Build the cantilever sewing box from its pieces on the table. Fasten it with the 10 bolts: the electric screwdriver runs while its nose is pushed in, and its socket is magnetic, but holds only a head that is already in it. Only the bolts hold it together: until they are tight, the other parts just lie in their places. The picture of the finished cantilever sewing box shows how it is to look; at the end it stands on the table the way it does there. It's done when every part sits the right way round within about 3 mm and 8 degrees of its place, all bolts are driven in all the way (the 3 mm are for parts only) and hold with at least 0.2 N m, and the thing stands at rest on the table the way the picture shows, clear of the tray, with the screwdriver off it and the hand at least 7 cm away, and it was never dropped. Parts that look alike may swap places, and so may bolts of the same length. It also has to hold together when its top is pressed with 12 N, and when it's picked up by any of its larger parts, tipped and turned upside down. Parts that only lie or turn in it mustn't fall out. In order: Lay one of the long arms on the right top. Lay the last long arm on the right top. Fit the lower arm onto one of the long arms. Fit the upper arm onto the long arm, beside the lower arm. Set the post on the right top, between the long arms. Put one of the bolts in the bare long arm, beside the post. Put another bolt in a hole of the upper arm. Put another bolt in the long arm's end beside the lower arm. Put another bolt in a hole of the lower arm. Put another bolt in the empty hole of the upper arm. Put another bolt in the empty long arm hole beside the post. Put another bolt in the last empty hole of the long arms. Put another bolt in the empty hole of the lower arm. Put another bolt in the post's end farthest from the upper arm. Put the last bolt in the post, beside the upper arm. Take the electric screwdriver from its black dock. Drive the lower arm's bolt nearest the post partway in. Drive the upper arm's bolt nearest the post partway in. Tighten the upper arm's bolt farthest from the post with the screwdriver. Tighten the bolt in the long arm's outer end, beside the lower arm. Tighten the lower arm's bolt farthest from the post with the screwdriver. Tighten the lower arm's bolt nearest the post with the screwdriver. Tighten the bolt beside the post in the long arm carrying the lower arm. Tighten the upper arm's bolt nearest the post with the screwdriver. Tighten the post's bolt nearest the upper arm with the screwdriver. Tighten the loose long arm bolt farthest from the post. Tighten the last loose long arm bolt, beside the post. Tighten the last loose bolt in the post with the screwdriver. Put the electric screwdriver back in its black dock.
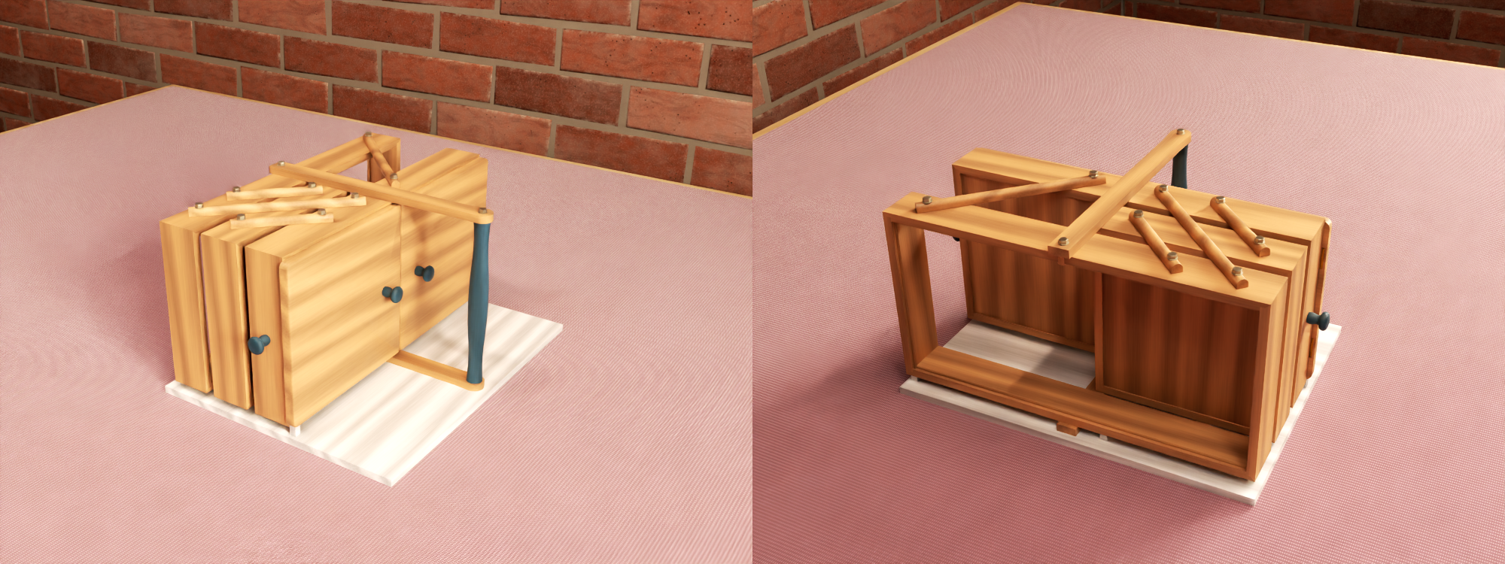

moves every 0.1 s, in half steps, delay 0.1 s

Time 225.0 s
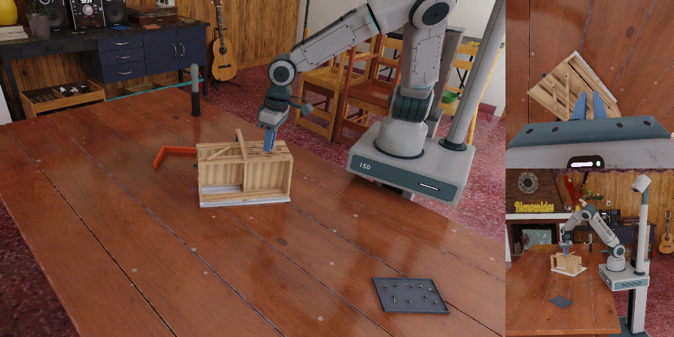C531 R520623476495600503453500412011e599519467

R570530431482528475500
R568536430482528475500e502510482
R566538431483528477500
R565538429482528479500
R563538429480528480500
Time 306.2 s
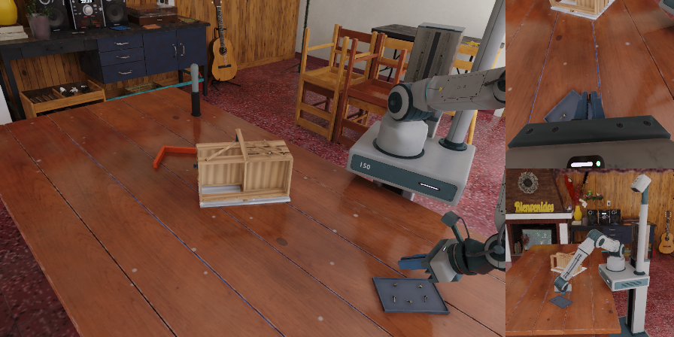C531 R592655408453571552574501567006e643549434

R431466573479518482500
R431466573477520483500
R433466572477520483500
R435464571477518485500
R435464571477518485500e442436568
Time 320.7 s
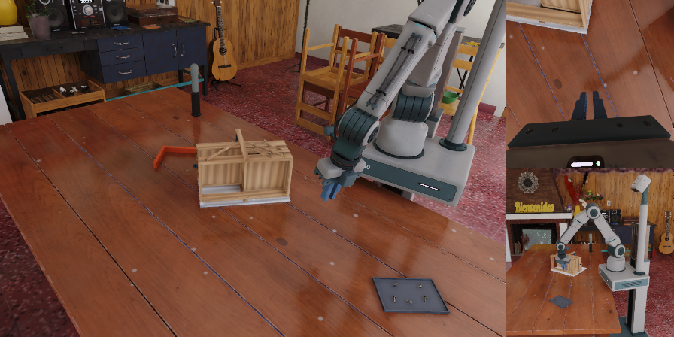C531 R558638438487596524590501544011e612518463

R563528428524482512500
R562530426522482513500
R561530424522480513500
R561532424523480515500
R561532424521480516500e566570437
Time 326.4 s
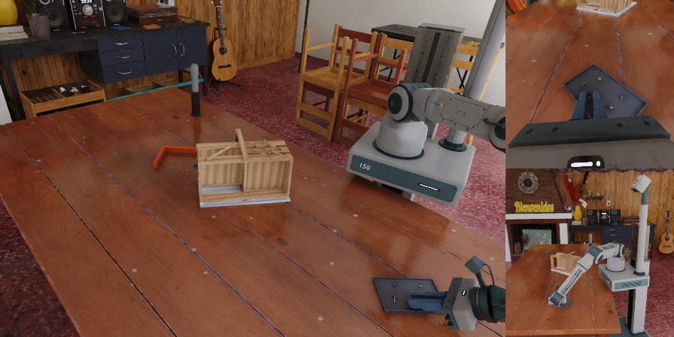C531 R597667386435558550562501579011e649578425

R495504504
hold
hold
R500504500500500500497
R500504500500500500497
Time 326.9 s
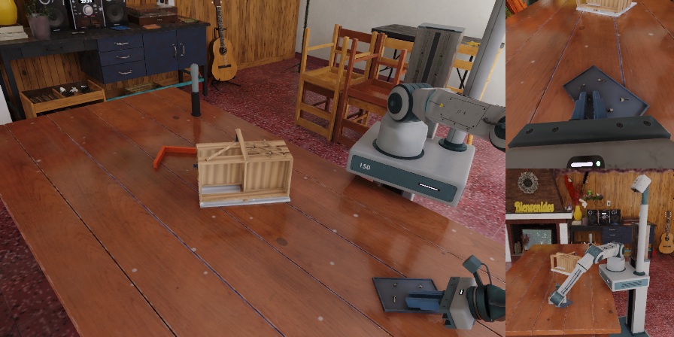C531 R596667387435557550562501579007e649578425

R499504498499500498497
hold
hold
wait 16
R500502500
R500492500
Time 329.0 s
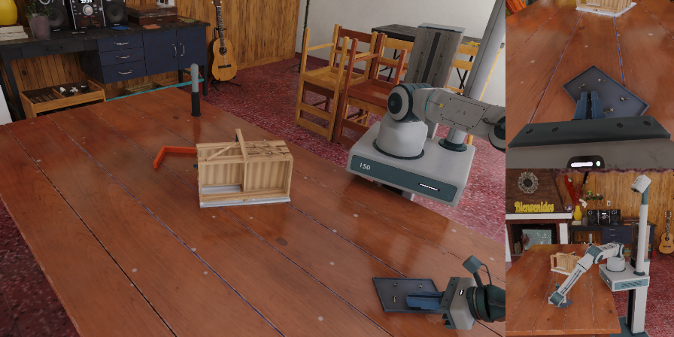C531 R596667387435557550562501579006e648578425

R498478501497500499500
R487458516493506492500
R473446536488512485500
R456450559485518482500
R449462575484520480500
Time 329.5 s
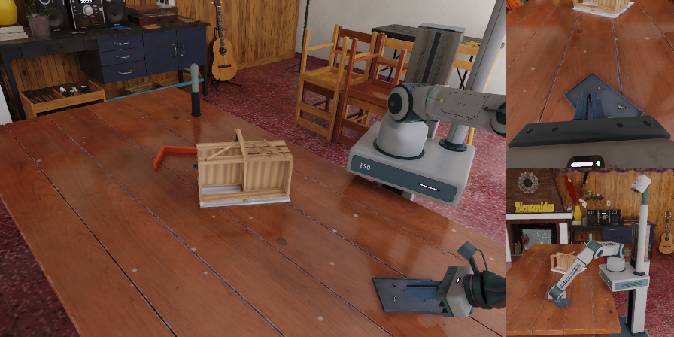C531 R592658391442564550566501575006e644562428

R443468583482520481500
R443466583482518481500
R443464583480518482500e448410549
R441462582480520482500
R439462582479520482500
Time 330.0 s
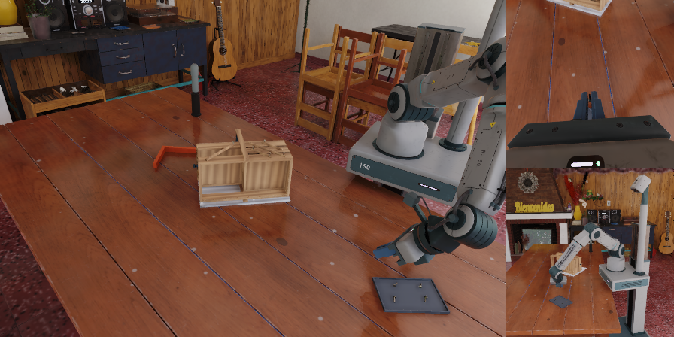C531 R578650412462580546577500563006e631538440

R438464581479520484500
R439466582479518484500
R441466582479518484500
R441466584478518487500
R441466582478520487500
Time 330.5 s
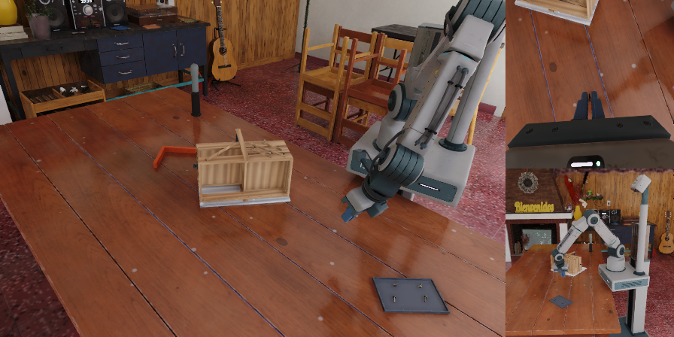C531 R562641433481592534587499550006e614521458

R442466579478520487500e453458573
R441464577476518488500
R441464577477518489500
R439462578477518489500
R438464579476518492500
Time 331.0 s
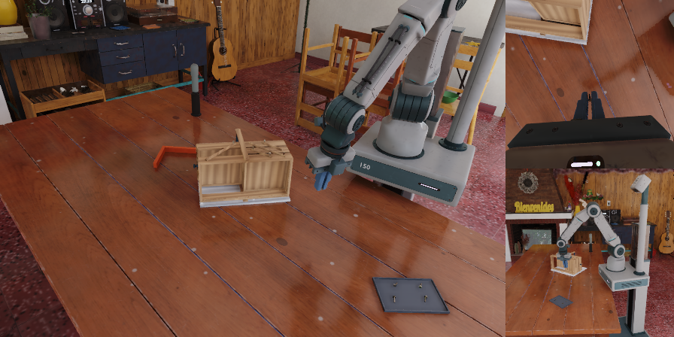C531 R548632453496599517594498535006e603512477

R438466579476518492500
R440466580476520492500
R438466579476520492500
R436470579475518495500
R433476583473518495500
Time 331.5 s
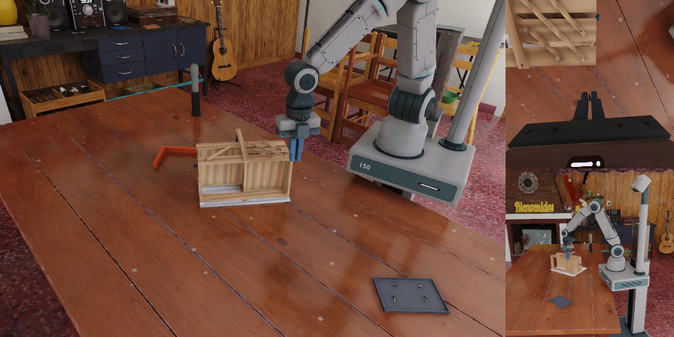C531 R532623473504600495598497519006e595509493

R431484583473518495500
R431490585473518497500e446516533
R433496585475518496500
R433498583474518499500
R436506575474518499500
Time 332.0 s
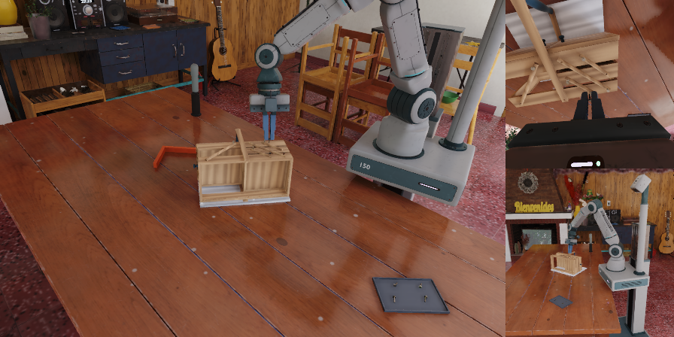C531 R514619494505596471600496504006e581513503

R442514562475518501500
R465526537483512500500
R486532514492506501500
R499522498
R503510497
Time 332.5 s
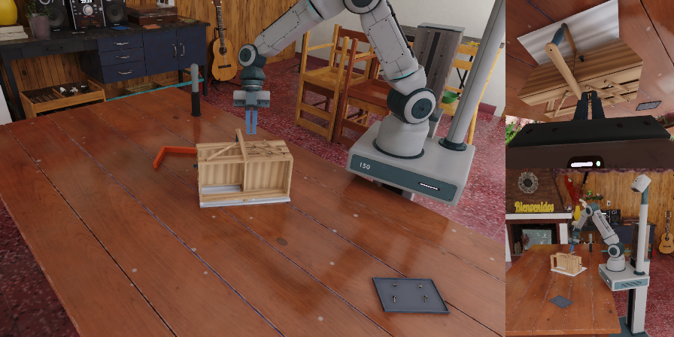C531 R505625505501590457600496495006e571519509

hold
hold
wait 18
R500502500
R498506501
R498512501
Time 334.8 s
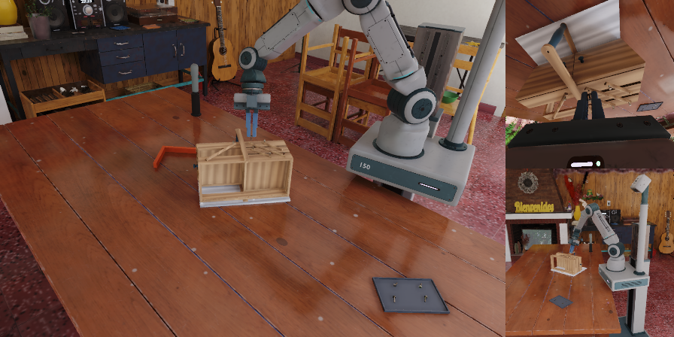C531 R505625505501590457600496494006e571519509

R498512501
R500508500
R500506500
R502504499
hold
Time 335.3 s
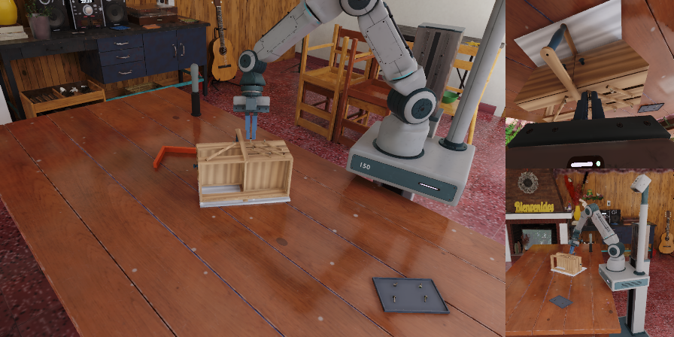C531 R504627505501590457600496494006e570520509

R502506499
hold
hold
hold
hold
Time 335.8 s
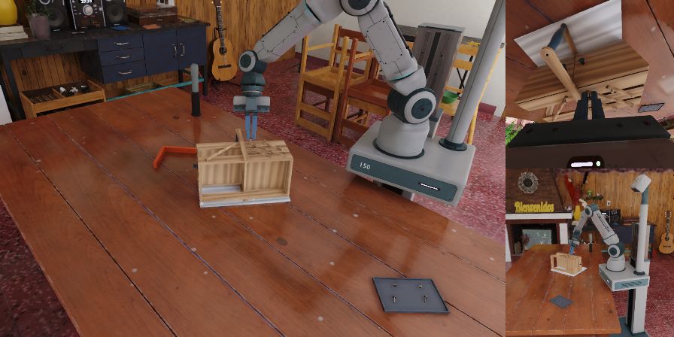C531 R504627505501590456600497494006e570520510

hold
hold
hold
hold
hold
hold
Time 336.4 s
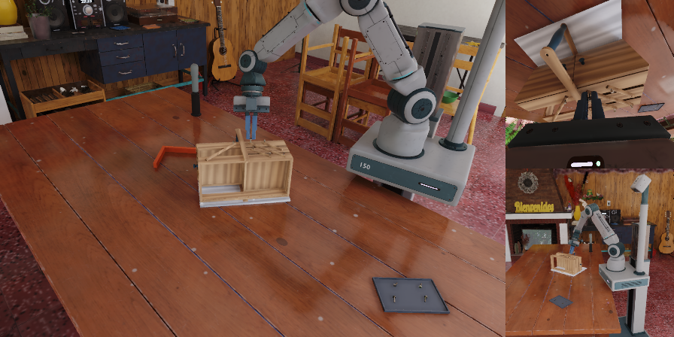C531 R504627505501590456600497494006e570520510

hold
R502504499
hold
R502502499
hold
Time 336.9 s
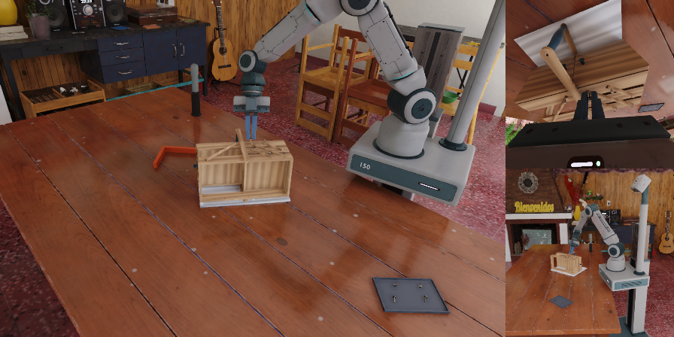C531 R504627505501590456600496494006e570520509

R504502500
hold
R502500499
R500502500
hold
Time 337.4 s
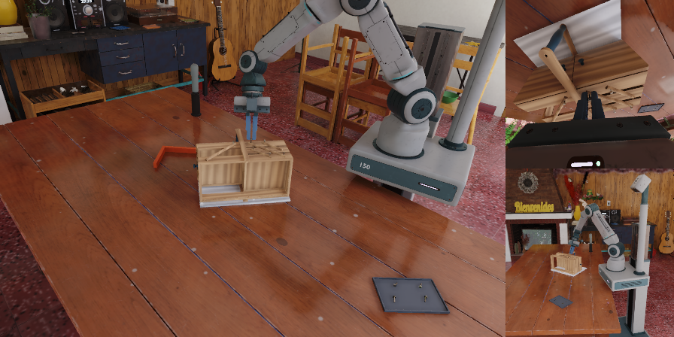C531 R505628505501590457600496494006e570520509

hold
hold
hold
hold
hold
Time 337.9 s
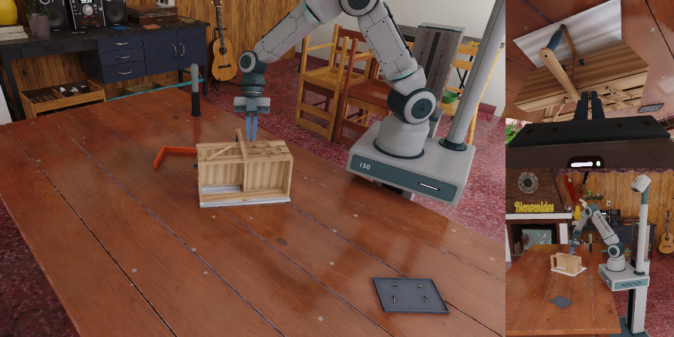C531 R505628505501590457600496494006e570520509

hold
hold
hold
hold
hold
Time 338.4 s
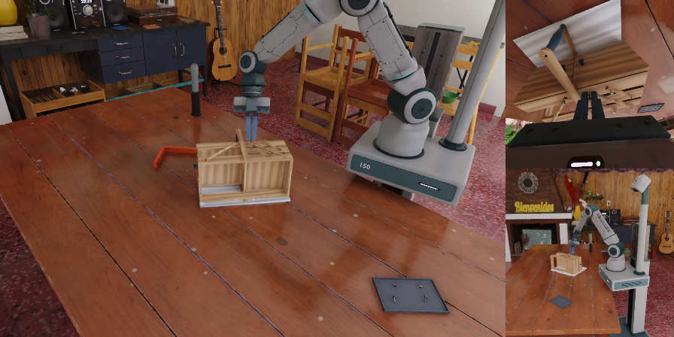C531 R505628505501590457600496494006e570520509

hold
hold
hold
hold
hold
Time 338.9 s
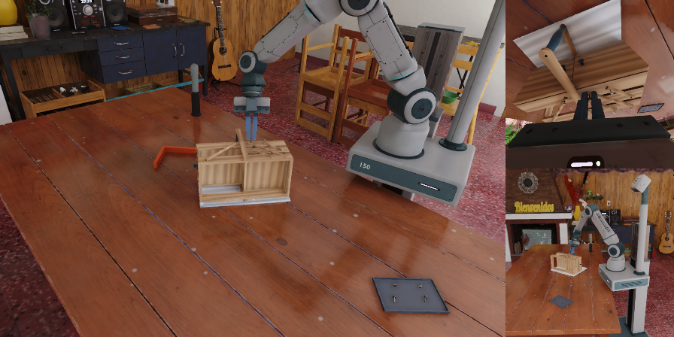C531 R505628505501590457600496494006e570520509

hold
hold
hold
hold
hold
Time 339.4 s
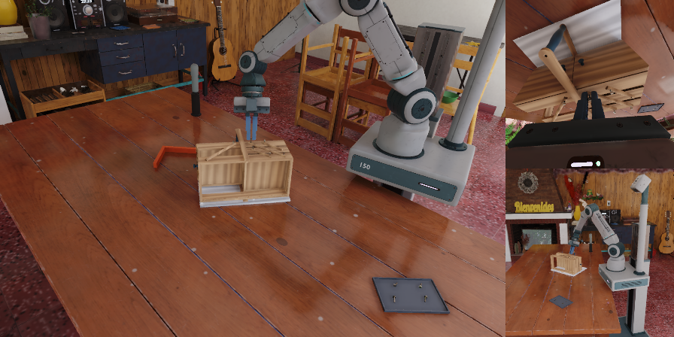C531 R505628505501590457600496494006e570520509

hold
hold
hold
hold
hold
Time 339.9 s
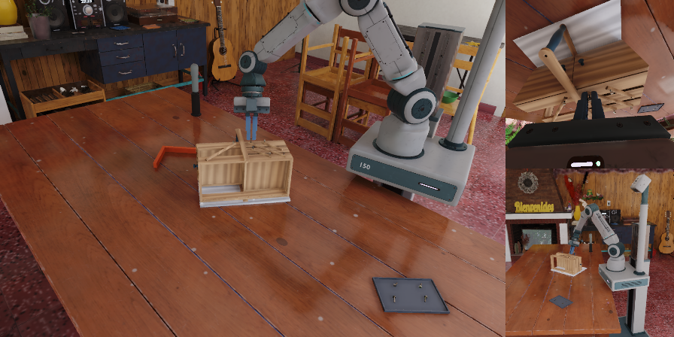C531 R505628505501590457600496494006e570520509

hold
hold
hold
hold
hold
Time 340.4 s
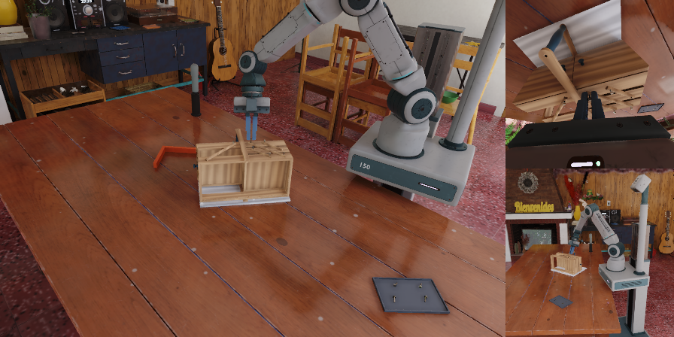C531 R505628505501590457600496494006e570520509

hold
hold
hold
hold
hold
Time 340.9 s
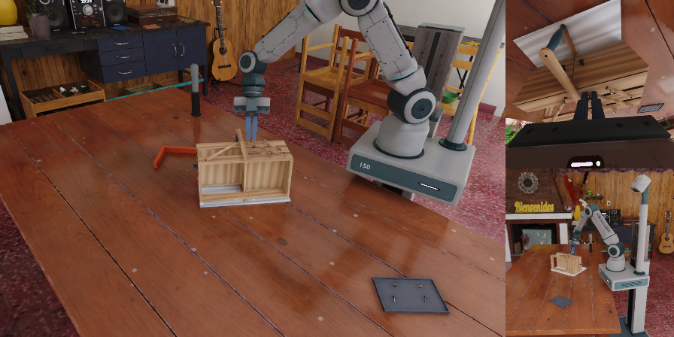C531 R505628505501590457600496494006e570520509

hold
hold
hold
hold
hold
hold
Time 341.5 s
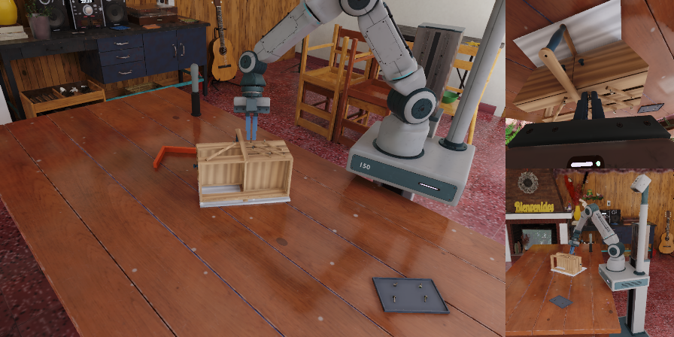C531 R505628505501590457600496494006e570520509

hold
hold
hold
hold
hold
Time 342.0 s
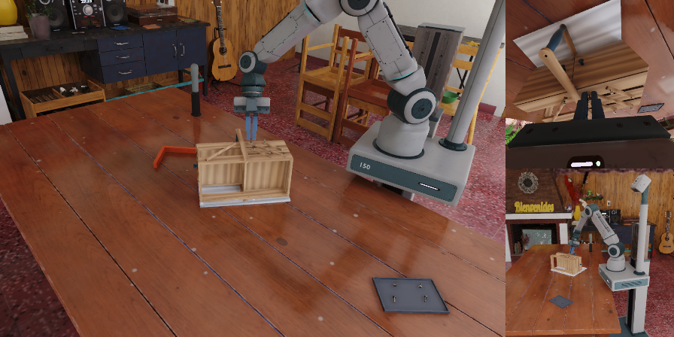C531 R505628505501590457600496494006e570520509

hold
hold
hold
hold
hold
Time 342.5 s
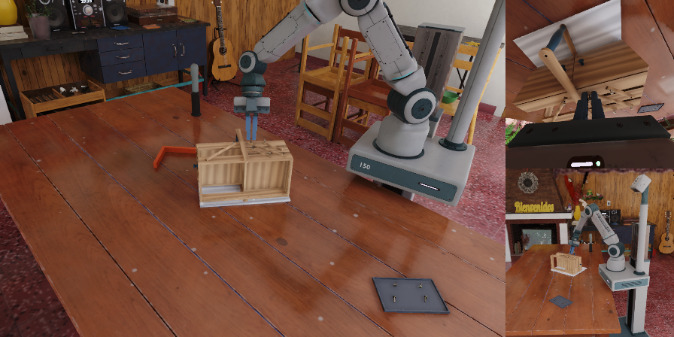C531 R505628505501590457600496494006e570520509

hold
hold
hold
hold
hold
hold
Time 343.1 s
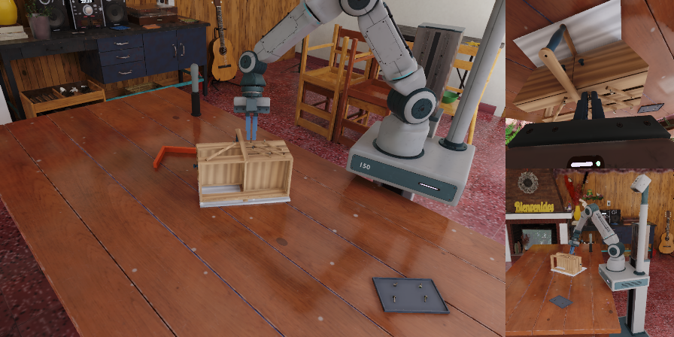C531 R505628505501590457600496494006e570520509

hold
hold
hold
hold
hold
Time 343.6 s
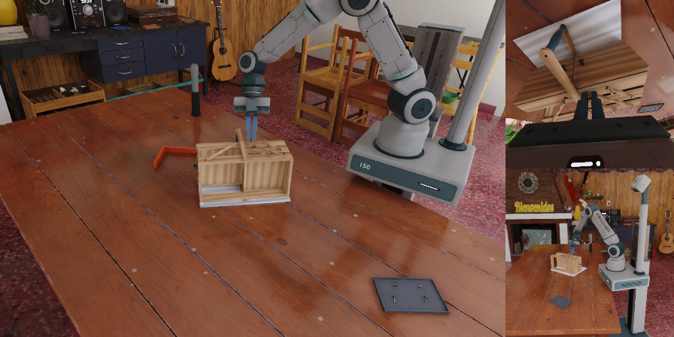C531 R505628505501590457600496494006e570520509

hold
hold
hold
hold
hold
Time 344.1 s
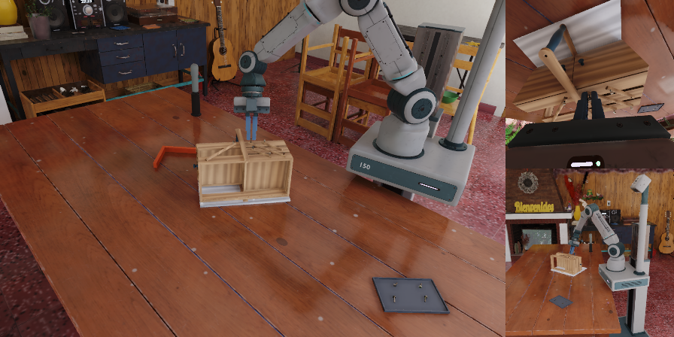C531 R505628505501590457600496494006e570520509

hold
hold
hold
hold
hold
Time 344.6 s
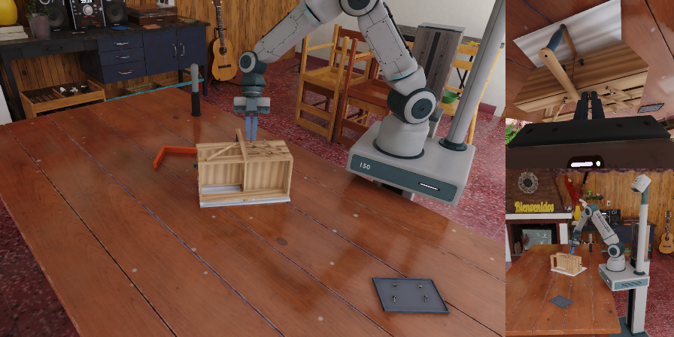C531 R505628505501590457600496494006e570520509

hold
hold
hold
hold
hold
hold
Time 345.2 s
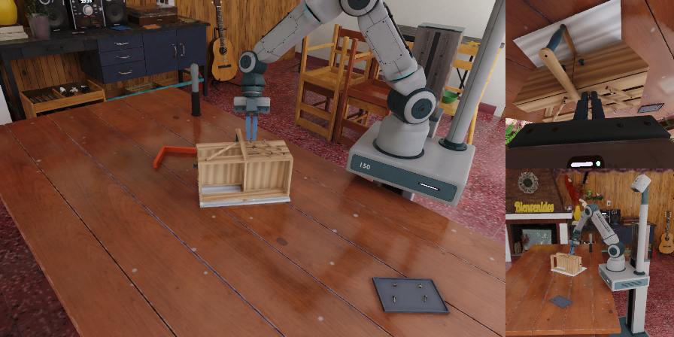C531 R505628505501590457600496494006e570520509

hold
hold
hold
hold
hold
hold
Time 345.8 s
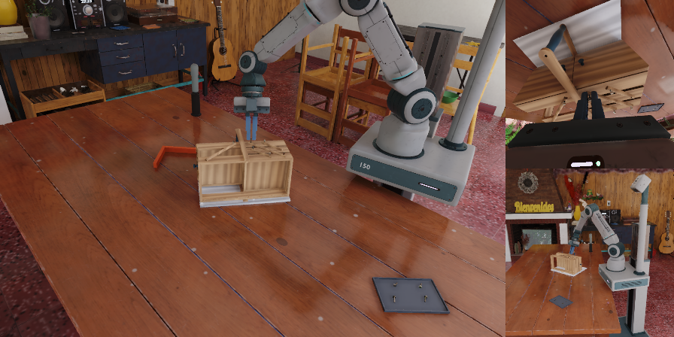C531 R505628505501590457600496494006e570520509

hold
hold
hold
hold
hold
hold
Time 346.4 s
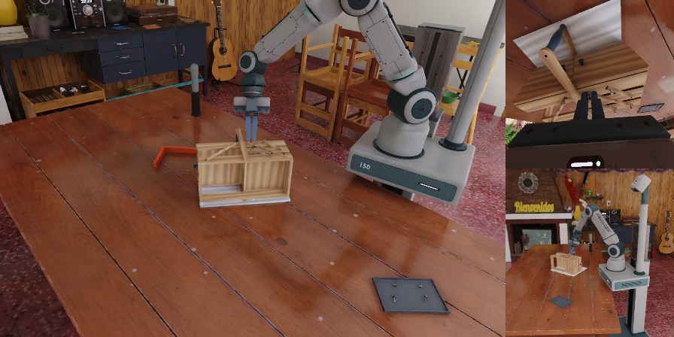C531 R505628505501590457600496494006e570520509

hold
hold
hold
hold
hold
